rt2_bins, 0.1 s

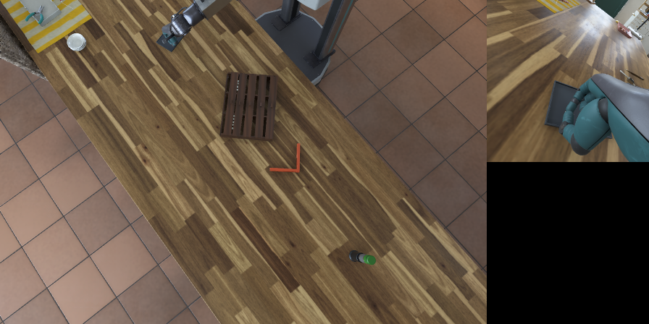R 675 -151 29, 14 10 -98, 2 -100 -9, 0, tips 18 42 102, 20 54 102, 7 33 77, -8 30 69, -17 31 62. Base. Camera 926 781 1434, -11 -17 -98, -79 61 -2

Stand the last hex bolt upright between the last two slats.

0 125 145 132 129 129 135 255 128 128 128 128 128 128 128 128 128 128 128 128 128 128 128 128 128 128
